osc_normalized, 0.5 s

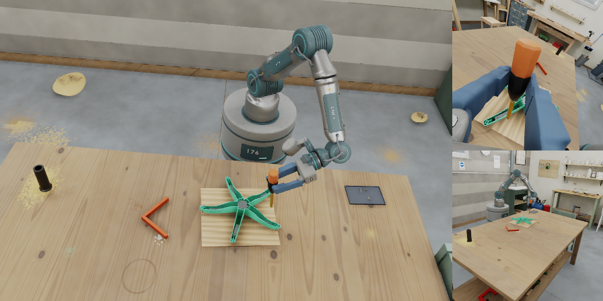R 560 23 233, 30 -88 -37, -93 -35 7, 31. Base. Camera 1503 -129 1283, -71 -1 -70, -6 100 6

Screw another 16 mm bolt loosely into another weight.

[0.002, -0.098, -0.148, -0.138, -0.150, -0.009, 0.51, 0.000, 0.000, 0.000]
